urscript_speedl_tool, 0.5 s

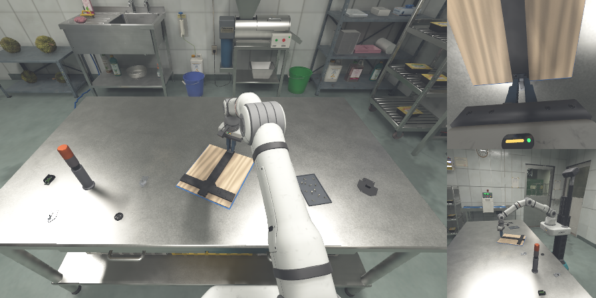R 36 696 748, 0 100 0, -90 0 44, 12. Base. Head 0 43. Camera 731, 0 69 73, 100 0 0

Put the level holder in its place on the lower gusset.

speedl(in_tool([0.002, 0.002, -0.021, 0.00, 0.00, 0.00]), a=5)
rq_move(228)
set_base([0.000, 0.000, 0.000])
set_head([0.00, 0.00])
